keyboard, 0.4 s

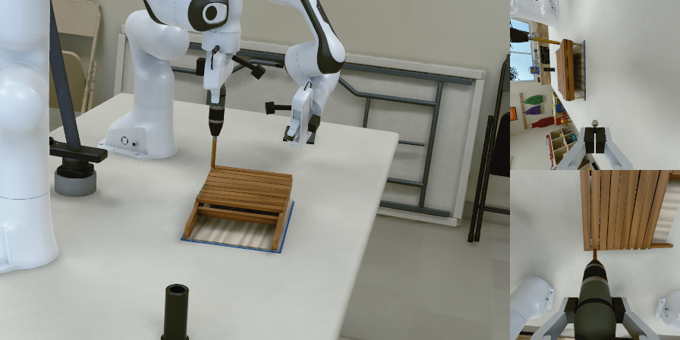R -51 489 1860, 0 100 0, -14 0 -99, 37. L 149 647 2092, -37 53 -76, 7 83 55, 2. Camera 751, 3 34 94, 100 -8 0

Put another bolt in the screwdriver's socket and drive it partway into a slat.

R> d49 r35 w24 x35 L> a13 r12 s66 i4 q15 j36 x1
